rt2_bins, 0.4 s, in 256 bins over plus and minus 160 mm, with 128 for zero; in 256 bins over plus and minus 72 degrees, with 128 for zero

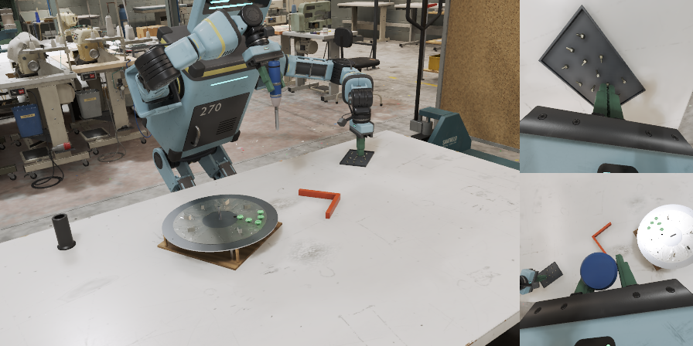R 517 -99 348, 50 0 -87, 0 -100 0, 34. L 518 323 15, 1 0 -100, -86 51 -1, 2. Base. Camera 1489 -1026 645, -69 60 -39, 67 74 -6

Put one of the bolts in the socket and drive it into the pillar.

0 128 128 128 128 128 128 255 128 127 144 128 128 128 255 128 128 128
